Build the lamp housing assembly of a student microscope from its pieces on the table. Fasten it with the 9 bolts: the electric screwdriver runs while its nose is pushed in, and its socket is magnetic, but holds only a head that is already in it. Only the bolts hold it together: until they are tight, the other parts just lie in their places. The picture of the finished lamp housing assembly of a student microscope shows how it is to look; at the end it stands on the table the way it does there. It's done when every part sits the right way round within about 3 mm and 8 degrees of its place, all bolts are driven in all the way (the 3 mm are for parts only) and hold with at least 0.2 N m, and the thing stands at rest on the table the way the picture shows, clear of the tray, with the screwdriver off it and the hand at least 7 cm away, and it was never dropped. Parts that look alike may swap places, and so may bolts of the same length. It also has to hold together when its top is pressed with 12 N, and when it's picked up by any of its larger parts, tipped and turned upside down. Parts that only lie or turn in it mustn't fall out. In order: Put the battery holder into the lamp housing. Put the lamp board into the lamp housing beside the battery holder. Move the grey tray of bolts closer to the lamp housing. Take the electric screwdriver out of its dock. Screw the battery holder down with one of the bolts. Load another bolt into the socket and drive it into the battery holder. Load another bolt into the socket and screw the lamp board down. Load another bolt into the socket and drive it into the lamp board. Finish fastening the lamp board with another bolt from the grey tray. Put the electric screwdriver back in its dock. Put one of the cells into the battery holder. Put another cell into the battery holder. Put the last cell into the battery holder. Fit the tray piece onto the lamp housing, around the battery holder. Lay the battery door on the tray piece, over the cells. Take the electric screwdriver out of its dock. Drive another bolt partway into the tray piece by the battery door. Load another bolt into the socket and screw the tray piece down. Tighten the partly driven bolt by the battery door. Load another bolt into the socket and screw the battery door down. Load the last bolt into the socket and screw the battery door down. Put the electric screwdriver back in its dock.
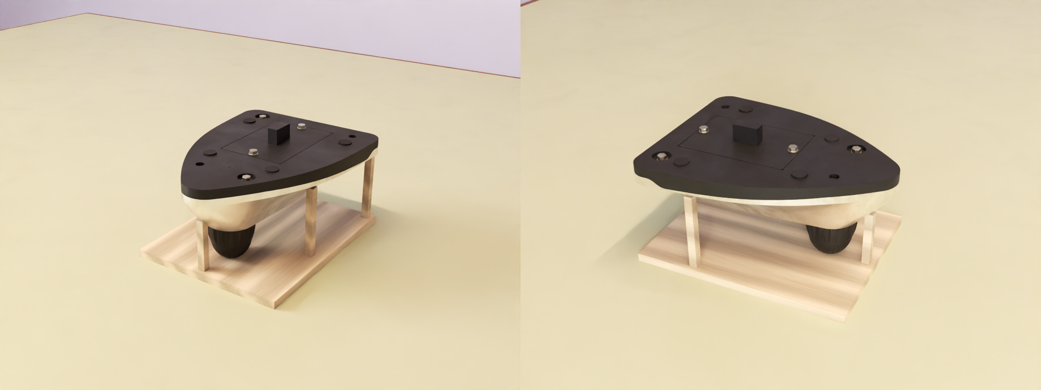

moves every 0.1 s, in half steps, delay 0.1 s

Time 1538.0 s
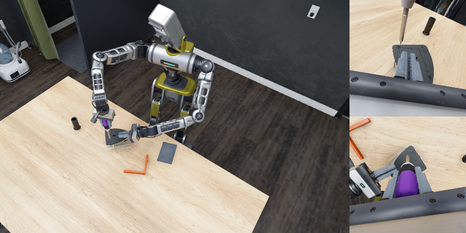C550 R412806483501600500402501518032e400745554 L425833487408539507508501600005e542806510

R494522498 L462530498499502486497
R500514500 L480528499500500492500
R502508500 L494520498
R502504500 L500514498
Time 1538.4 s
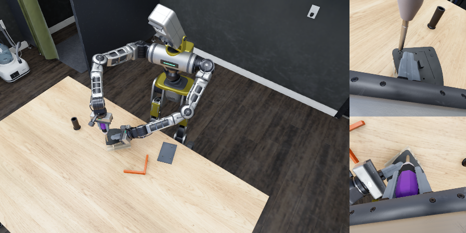C550 R409812483500600499402500518032e399748554 L415839486413549509510500600000e527800512

L500510500
R500498500
L500502500
hold
